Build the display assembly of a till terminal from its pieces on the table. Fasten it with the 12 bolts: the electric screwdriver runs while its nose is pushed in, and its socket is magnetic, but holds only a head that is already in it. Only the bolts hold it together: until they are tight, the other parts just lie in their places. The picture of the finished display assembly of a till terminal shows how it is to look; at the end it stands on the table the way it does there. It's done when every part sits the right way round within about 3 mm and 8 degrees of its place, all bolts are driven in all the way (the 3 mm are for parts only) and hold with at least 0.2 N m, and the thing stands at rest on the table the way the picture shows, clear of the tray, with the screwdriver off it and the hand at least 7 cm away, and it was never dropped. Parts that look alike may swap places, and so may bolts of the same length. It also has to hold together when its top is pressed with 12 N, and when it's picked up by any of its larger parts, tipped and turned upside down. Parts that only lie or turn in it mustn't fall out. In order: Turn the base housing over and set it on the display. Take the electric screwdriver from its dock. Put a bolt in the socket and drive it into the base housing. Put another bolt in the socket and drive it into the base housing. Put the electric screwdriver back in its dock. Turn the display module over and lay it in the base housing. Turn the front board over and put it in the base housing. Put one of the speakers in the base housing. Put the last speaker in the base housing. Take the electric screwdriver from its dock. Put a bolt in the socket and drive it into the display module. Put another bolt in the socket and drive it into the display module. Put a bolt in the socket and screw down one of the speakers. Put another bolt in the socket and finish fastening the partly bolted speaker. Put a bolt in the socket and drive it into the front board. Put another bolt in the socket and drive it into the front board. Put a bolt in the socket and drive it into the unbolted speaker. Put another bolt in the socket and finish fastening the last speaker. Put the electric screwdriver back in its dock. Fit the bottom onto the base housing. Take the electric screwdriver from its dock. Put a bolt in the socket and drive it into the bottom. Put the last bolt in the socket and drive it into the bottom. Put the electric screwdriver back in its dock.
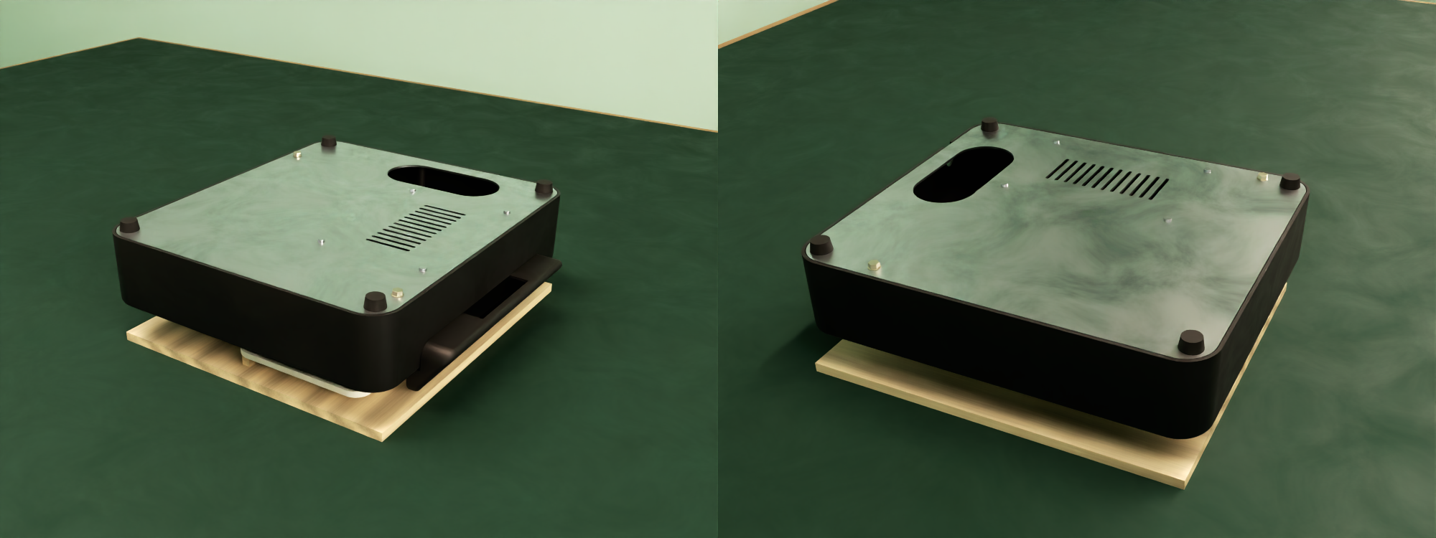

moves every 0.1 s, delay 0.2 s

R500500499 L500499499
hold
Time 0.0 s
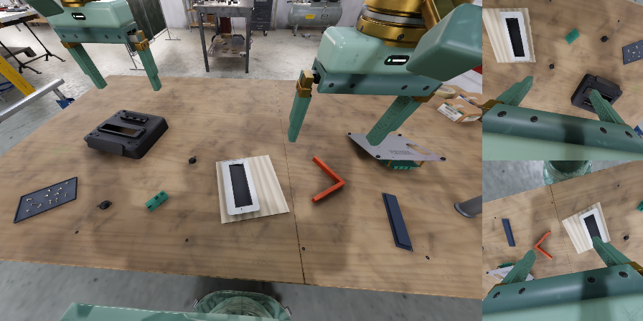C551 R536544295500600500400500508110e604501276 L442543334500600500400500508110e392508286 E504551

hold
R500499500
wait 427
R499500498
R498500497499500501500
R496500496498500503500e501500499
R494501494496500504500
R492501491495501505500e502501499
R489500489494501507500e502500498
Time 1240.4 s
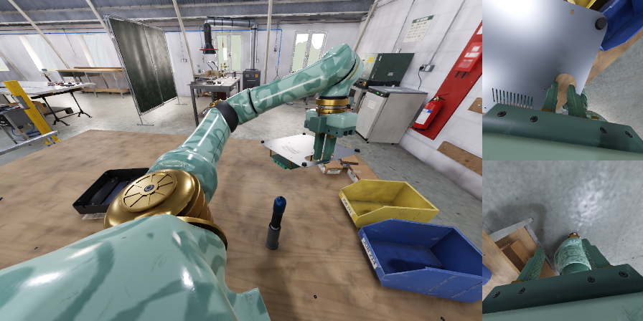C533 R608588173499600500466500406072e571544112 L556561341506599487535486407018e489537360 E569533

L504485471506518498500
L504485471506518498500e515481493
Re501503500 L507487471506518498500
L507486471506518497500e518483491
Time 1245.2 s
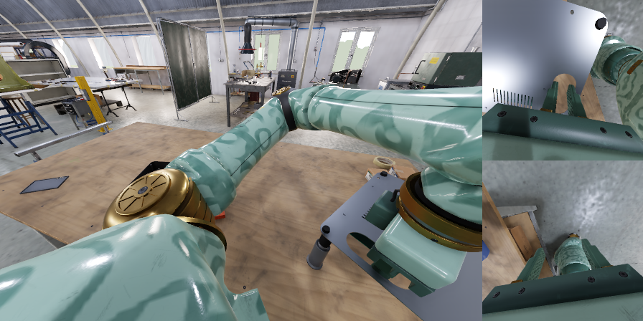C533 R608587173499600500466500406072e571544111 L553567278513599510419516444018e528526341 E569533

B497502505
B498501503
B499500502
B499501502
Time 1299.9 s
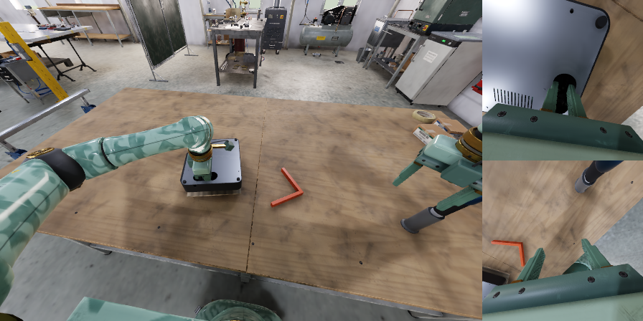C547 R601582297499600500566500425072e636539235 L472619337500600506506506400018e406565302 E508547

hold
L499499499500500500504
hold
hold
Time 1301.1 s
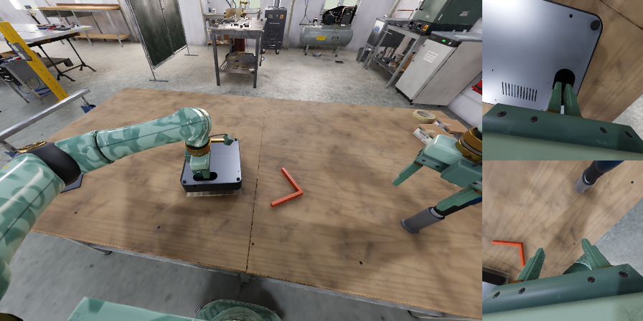C547 R601582297499600500566500425072e636539235 L471611336500600505506505400007e406561303 E508547

L501473499
L501482499
L501492500
L500497500
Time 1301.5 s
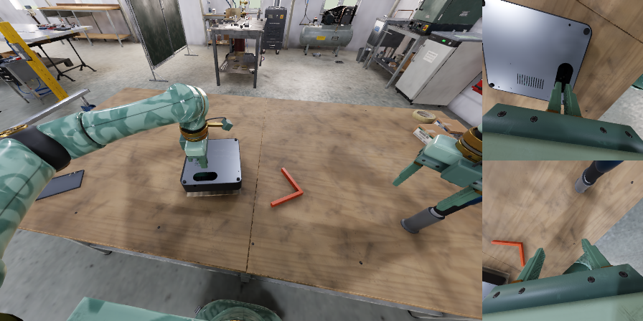C547 R601582297499600500566500425072e636539235 L471599336500600505506505400007e405553305 E508547

hold
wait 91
E489498
E465493
E433487
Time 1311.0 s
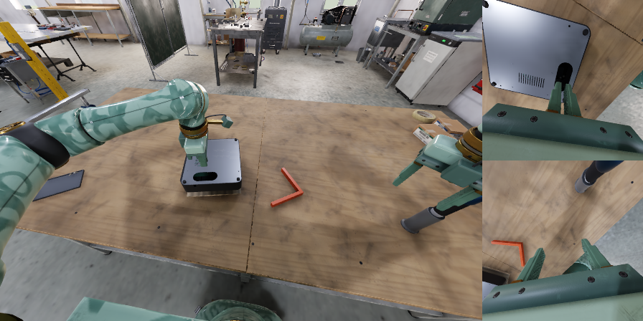C547 R601582297499600500566500425072e636539235 L471598336500600505506505400007e405551305 E508547

E401481
E374477
E356473
E348472
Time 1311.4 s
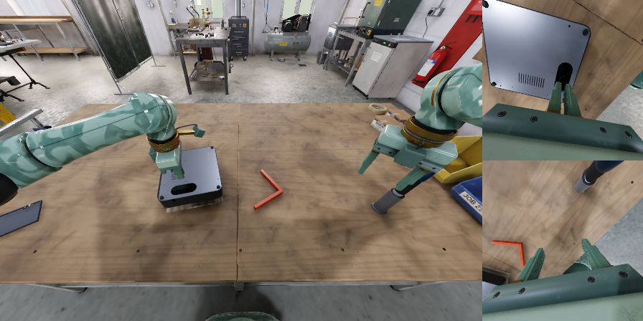C545 R583582317499600500581500441072e632539265 L448598327498600505528505404007e391552282 E495545

E352472
E367475
E392480
E426486
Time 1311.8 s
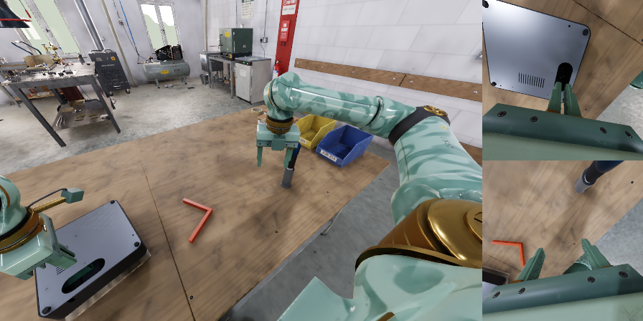C538 R516585348500600499600500500072e586542334 L402601277496600503579505439007e381555207 E459538

hold
hold
hold
hold
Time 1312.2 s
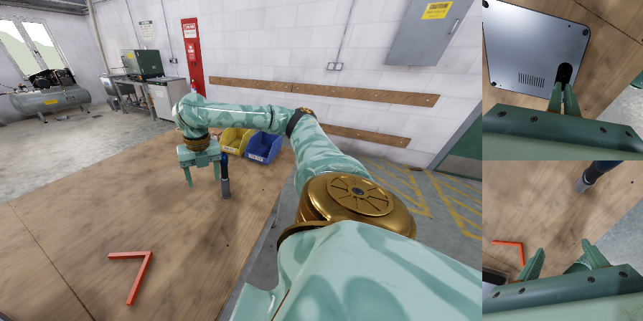C534 R470586345500600499593500537072e541543358 L391602236495600501596505473007e398556163 E437534

hold
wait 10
R501499500 L500499499
R501496504 L500498496500497500500
R502492508 L499497490500492500500
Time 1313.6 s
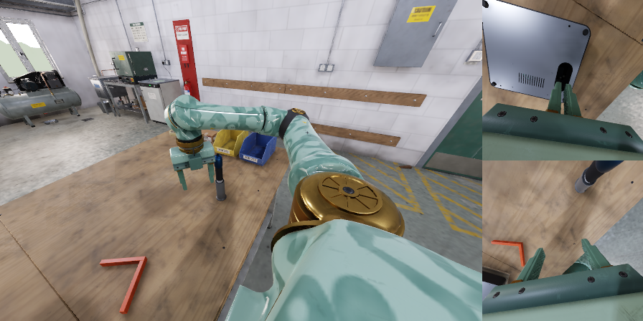C534 R468587344500600499592500539072e538544359 L391603233495600501597505475007e399556161 E436534

R503485515 L498494479500483499500
R504478522 L498491469501476499500
R505474530 L498487460501469499500
R506473536 L499485454500465499500
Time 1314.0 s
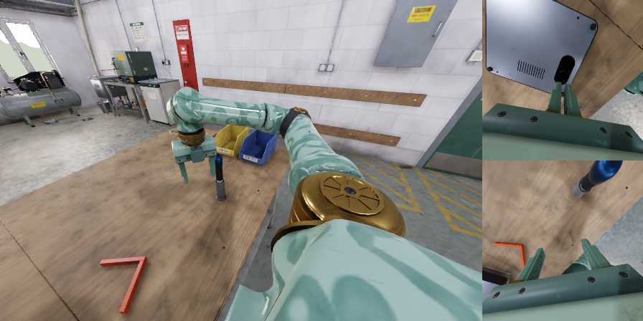C534 R469582349500600499592500539072e539543358 L390601227496600501600504492007e400554157 E436534

R506478542 L499484452500464499500
R506484545 L499484452500463499500
R507493547501499500500 L498484452500463498500
R507501547 L498484453499464498500
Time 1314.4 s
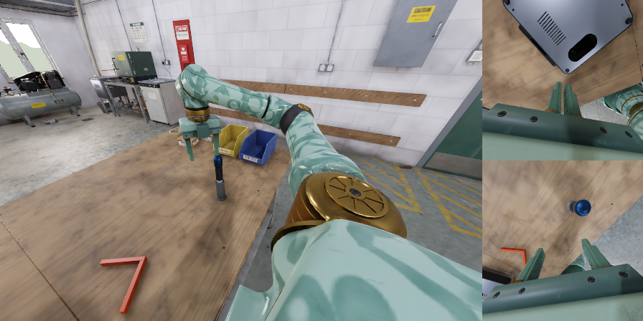C533 R471572365500600499592501539072e540540358 L389595208496600500591503542007e405548140 E436534

R506507542 L499485457499467499500
R505509534 L498487463499471499500
R504507521 L499492473499480499500
R502504511 L499495484500488499500
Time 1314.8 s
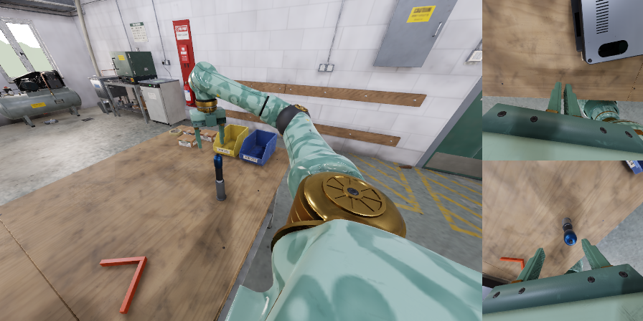C534 R474573384500600499592501540072e538541359 L388588189498600499559502581007e414543124 E436534

L500498493500494500500
hold
hold
hold
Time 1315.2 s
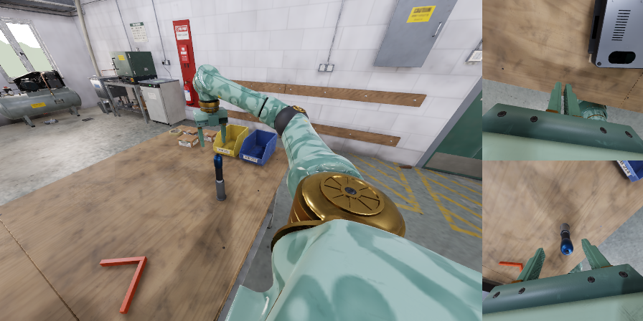C533 R474574388500600499592501540072e537542359 L388587183499600499545501589007e419542119 E436534

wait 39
R501501499
R503503496
R505506492
R508511488
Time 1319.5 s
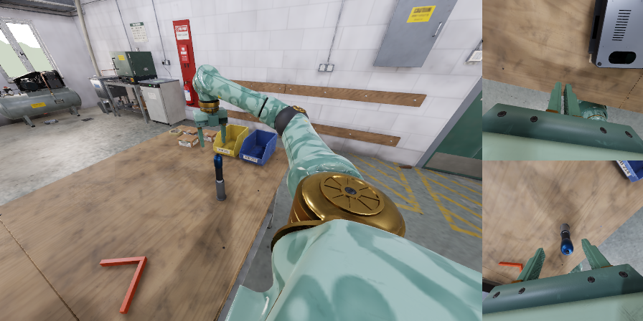C534 R475575388500600500592500540072e537542359 L388587183499600499545502589007e419542119 E436534

R509519487
R508527488
R505533491
R502536495
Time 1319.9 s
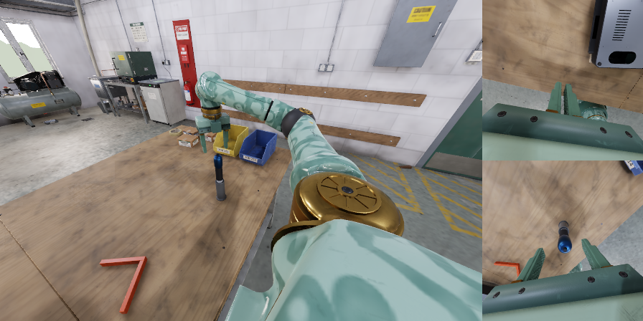C533 R477580384500600500592500540072e542543358 L388587183499600499545502589007e419542119 E436534

R500534498
R500528500
R500520500
R501512499
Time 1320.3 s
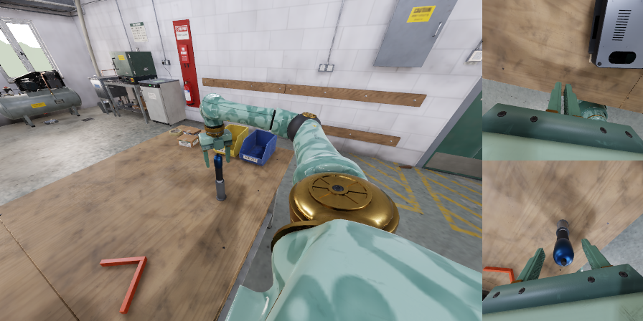C534 R478594381500600500592500540072e546546357 L388587183499600499545502589007e419542119 E436534

R501506499
hold
hold
hold
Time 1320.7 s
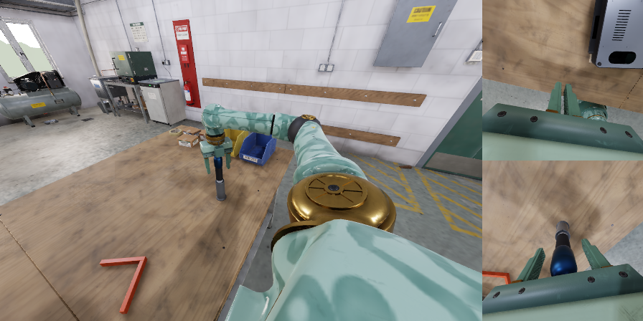C533 R478601381500600500592500540072e547548357 L388587183499600499545502589007e419542119 E436534

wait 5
R501500500500500500460
R501500500500500500460
R500500500500500500460
R500499499500500500465
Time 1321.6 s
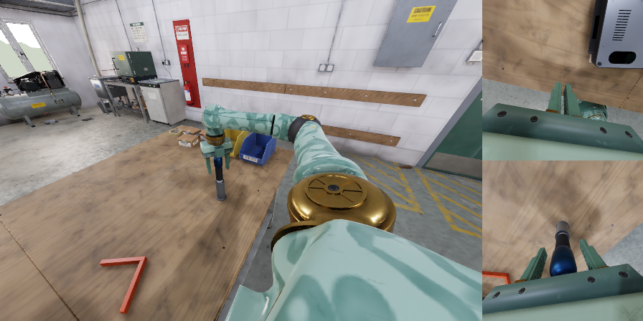C533 R478601381500600500592500540049e547548357 L388587183499600499545502589007e419542119 E436534

hold
hold
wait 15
R500497500 L499500501500496500500
R500493499 L498500504500491500500
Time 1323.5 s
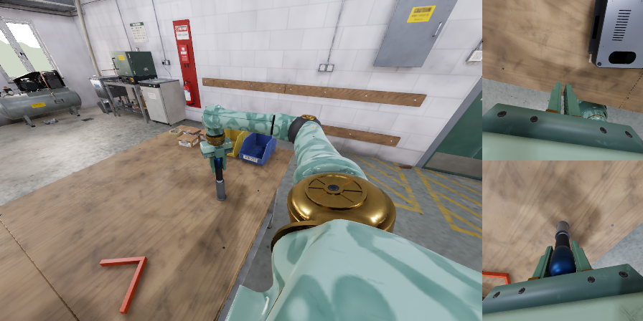C534 R478601381500600500592500540035e547548357 L388587183499600499545502589007e419542119 E436534

R501483499 L497501509500483500500
R501472500 L495503514500473500500
R501462501 L492503519500465500500
R501456502 L490503522500460500500
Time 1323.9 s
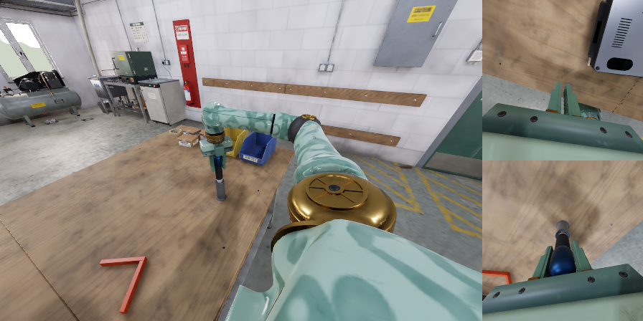C534 R478598381500600500592500540035e547547357 L387587185500600498533502595007e417542121 E436534

R499451500 L490503523500457500500
R497450497 L490503523500456500500
R492457488 L490503522500456500500e488491520
R486467479 L490503522501457501500
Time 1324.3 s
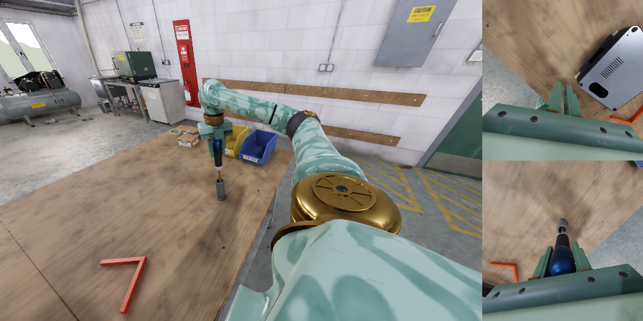C534 R479580381500600499592501540035e545544357 L383589194501600498476502597007e411540129 E436534

R478478468500499500500e483485501 L491502520501461501500
R472487460 L493502517500467500500
R470492457e478487500 L496501511500477500500
R470495459 L498502506500487500500e497501505
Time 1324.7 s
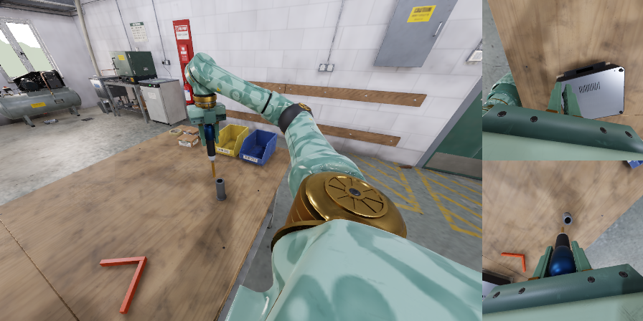C534 R473567373500600500591500540035e538539358 L379590204501600499424502565007e406537137 E436534

R471494459e473490499 L499500503501494501500
R471495457500499500500 L500500500
R471492456
R471495454
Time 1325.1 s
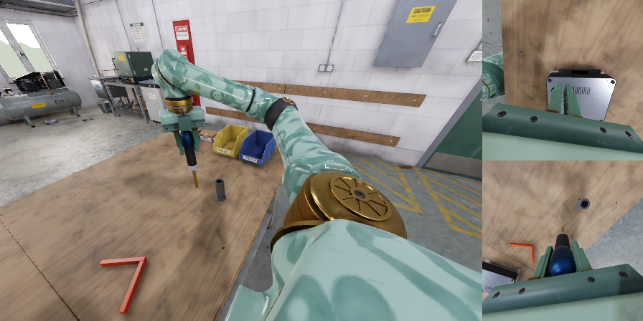C534 R460565356500600499591500541035e527536358 L377592207502600499411502545007e405536141 E436534

R469496456
R468497458
R469496457
R470495455500499501500
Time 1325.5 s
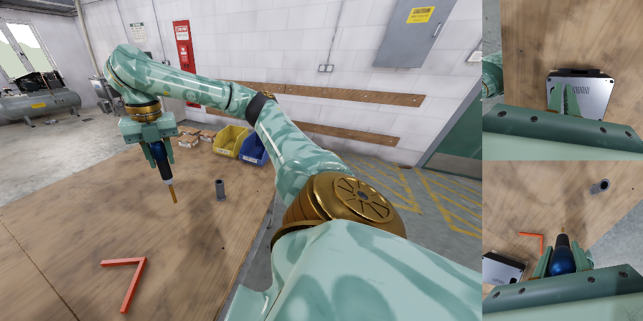C534 R447564337500600500591500541035e513531356 L377592208501600500411501545007e405536141 E436534

R474495459
R478496466
R484497475
R490499484
